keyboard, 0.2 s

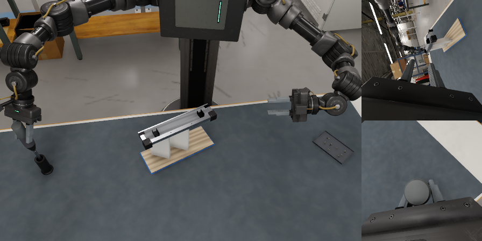R -543 859 601, -18 86 -47, -93 0 36, 37. L 331 817 710, -98 17 9, 12 89 -45, 35. Base. Camera 1099, 0 78 62, 100 -1 0

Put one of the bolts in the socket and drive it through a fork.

R> d8 r17 s1 q1 x10 L> d15 f21 s4 k13 e3 l4 x3
